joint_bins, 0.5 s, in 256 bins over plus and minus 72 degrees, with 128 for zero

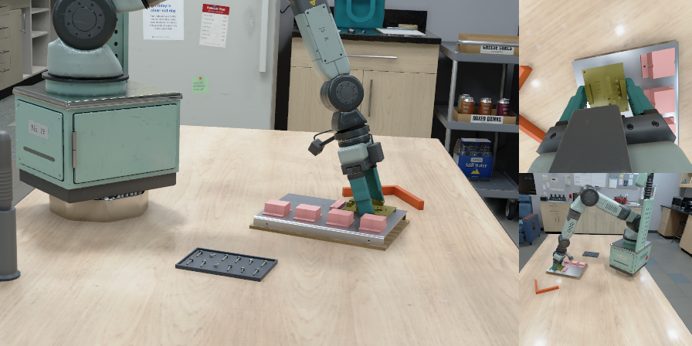R joints -57 59 -10 99 -6 5 34, 386 377 44, 31 14 -94, 44 -90 1, 71. Camera 1439 -890 502, -71 66 -24, 67 74 4

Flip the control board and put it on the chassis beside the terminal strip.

128 128 128 128 128 128 128 166
